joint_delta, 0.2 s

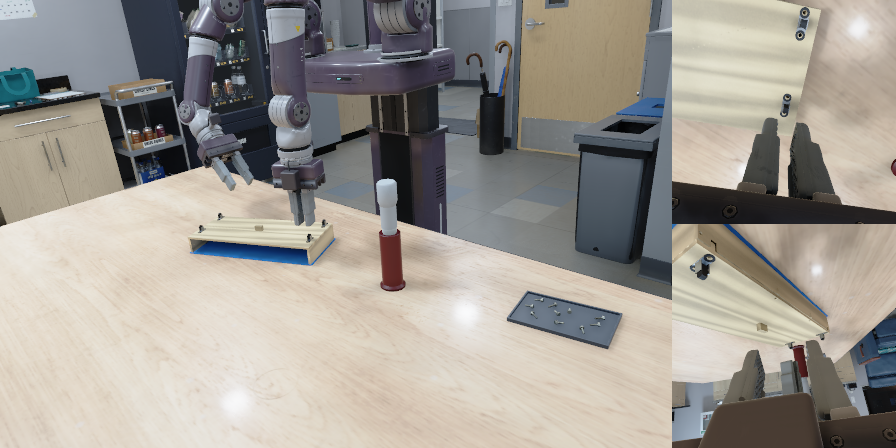R joints 4 33 76 51 69 51 26, 415 -49 130, 0 73 -69, -100 0 0, 40. L joints 3 60 7 106 -2 7 24, 428 210 96, 0 0 -100, -42 91 0, 14. Torso joints 814. Base. Camera 1014 999 487, -60 -70 -39, -73 68 -10

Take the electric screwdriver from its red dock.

R500499500500500500500500 L500433492540508536492500 B500500500
